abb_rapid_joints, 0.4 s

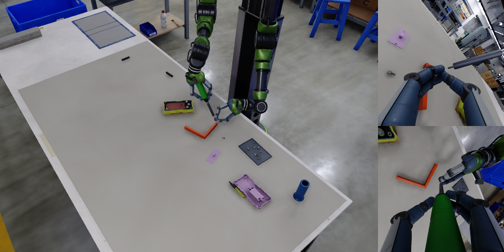R joints -46 28 66 -15 -83 -93, 477 229 987, -21 39 -90, -75 52 40, 19, tips 0 -19 145, 12 17 145, -12 19 146. L joints 48 -5 45 102 -94 -4, 434 286 855, 94 -13 -30, 11 -74 66, 0, tips 0 3 144, 12 -2 145, -12 -3 146. Torso joints 796. Base. Camera 1236 1101 1995, -42 -55 -73, -80 61 0
T_ROB_R: MoveAbsJ [-45.6,28.5,66.1,-14.9,-82.8,-93.3], vmax, fine, tool0;
T_ROB_R: g_MoveTo 19.3;
T_ROB_R: Set_thumb [0.0,-18.5,144.6];
T_ROB_R: Set_index [11.5,17.0,145.4];
T_ROB_R: Set_middle [-11.5,18.8,146.2];
T_ROB_L: MoveAbsJ [47.7,-4.9,45.4,102.3,-94.2,-3.7], vmax, fine, tool0;
T_ROB_L: g_MoveTo 0.0;
T_ROB_L: Set_thumb [0.0,2.9,143.9];
T_ROB_L: Set_index [11.5,-1.6,145.2];
T_ROB_L: Set_middle [-11.5,-3.4,146.1];
Set_torso [796.0];
Set_base [0.0,0.0,0.0];

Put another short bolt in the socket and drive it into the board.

T_ROB_R: MoveAbsJ [-44.0,22.5,75.7,-19.4,-85.2,-101.0], vmax, fine, tool0;
T_ROB_R: g_MoveTo 4.5;
T_ROB_R: Set_thumb [0.0,9.5,130.9];
T_ROB_R: Set_index [11.5,-2.9,136.5];
T_ROB_R: Set_middle [-11.5,-6.6,134.8];
T_ROB_L: MoveAbsJ [45.0,-4.9,45.4,96.7,-94.3,-13.4], vmax, fine, tool0;
T_ROB_L: Set_thumb [0.0,10.0,145.0];
T_ROB_L: Set_index [11.5,-8.7,146.2];
T_ROB_L: Set_middle [-11.5,-8.5,146.1];
Set_base [0.0,0.1,0.0];
